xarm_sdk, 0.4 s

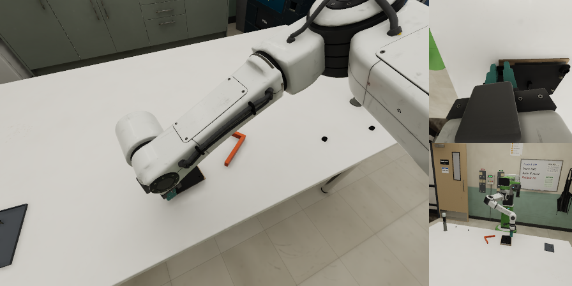R 753 187 37, 1 0 -100, 96 28 0, 16. Base. Head -25 52. Camera 510 163 514, 56 -26 -79, -42 -91 0
arm.set_servo_cartesian([752.7, 186.9, 36.6, 179.8, 0.3, 106.4])
arm.set_gripper_position(147)
base.move(0.0, 0.0, 0.0)
head.move(-25.0, 52.0)

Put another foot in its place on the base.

arm.set_servo_cartesian([752.0, 187.3, 35.8, 179.8, 0.2, 106.4])
arm.set_gripper_position(282)
head.move(-24.9, 52.0)
